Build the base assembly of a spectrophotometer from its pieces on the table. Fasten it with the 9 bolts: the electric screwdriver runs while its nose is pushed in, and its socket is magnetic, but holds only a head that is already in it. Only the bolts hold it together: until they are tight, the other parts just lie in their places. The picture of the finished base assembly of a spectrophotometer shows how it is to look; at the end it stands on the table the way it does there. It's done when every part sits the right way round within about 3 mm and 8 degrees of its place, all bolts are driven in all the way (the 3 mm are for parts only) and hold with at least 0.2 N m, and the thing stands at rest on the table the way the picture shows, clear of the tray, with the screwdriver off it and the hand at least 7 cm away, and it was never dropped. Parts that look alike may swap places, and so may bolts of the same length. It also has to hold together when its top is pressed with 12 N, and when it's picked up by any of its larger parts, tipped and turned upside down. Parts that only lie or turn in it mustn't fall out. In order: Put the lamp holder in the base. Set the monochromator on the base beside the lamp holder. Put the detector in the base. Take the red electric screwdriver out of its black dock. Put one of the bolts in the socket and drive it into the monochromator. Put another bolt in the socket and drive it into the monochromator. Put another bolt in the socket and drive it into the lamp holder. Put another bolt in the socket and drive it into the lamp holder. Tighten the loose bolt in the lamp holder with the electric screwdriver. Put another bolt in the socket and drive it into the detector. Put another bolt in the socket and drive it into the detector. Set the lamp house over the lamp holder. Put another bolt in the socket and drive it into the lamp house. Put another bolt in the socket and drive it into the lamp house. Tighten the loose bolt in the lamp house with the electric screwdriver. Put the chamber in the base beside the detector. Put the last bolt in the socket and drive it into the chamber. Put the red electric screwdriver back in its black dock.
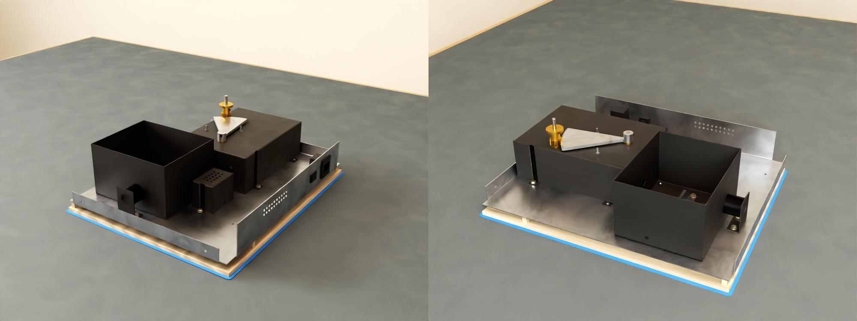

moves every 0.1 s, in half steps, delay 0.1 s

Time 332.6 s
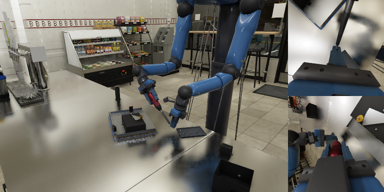C521 R511610513541567438430567526036e553568595 L536641493478596520566500575002e620567515

hold
L498498501
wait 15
R501496502
R500494503
R501496502
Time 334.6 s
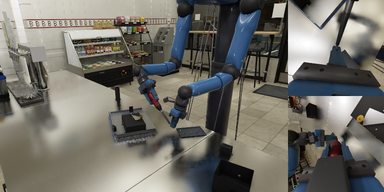C521 R511609513541567438430567526036e553568595 L536641493478596520566500575002e620567515

R502500499
hold
hold
R502498499
hold
R503498500
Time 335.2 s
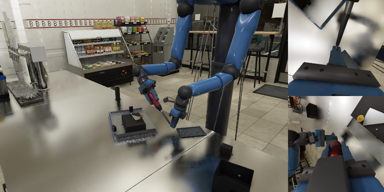C521 R512610512541567438430567526036e553568595 L536641493478596520566500575002e620567515

R502498503
hold
R500500503
hold
R500500500
